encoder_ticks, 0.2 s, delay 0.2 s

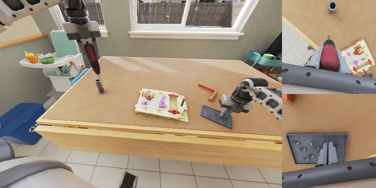R joints 67 34 -64 56 -113 89 20, 570 -302 15, 0 0 -100, -4 -100 0, 2. L joints 127 60 -107 86 -73 107 74, 441 371 303, 1 0 -100, 74 -67 0, 34. Torso joints 337. Base. Head 20 42. Camera 119 28 457, 70 25 -67, 34 -94 0
2805,2432,1320,2682,764,3060,2273,2,3489,2736,834,3029,1213,3260,2886,34,337,0,0,2048,2271,2525

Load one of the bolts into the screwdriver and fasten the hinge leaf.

2822,2441,1324,2704,771,3086,2284,0,3462,2713,852,3009,1238,3233,2816,0,337,0,0,2048,2271,2525
